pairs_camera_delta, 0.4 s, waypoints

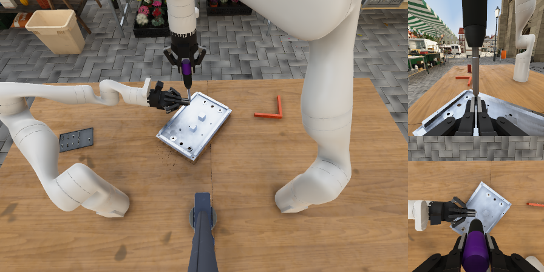R -60 -234 682, -1 49 87, 100 -2 2, 31. L -83 -144 844, 99 11 7, -6 87 -48, 2. Camera 808, 0 -49 -87

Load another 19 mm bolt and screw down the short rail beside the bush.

R: position x=+0 y=+0 z=-1 grip=-30 | L: position x=+1 y=-6 z=-10 grip=-2
